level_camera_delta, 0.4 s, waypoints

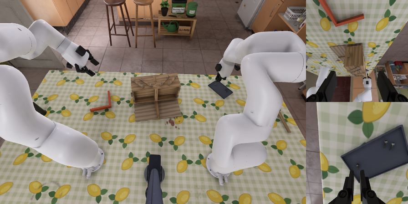R 459 727 684, 0 100 0, 12 0 -99, 11. L -326 540 582, 57 82 -2, 4 0 100, 75. Camera 796, 0 83 55, 100 0 0

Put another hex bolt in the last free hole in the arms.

R510541501500499500500 L500500500
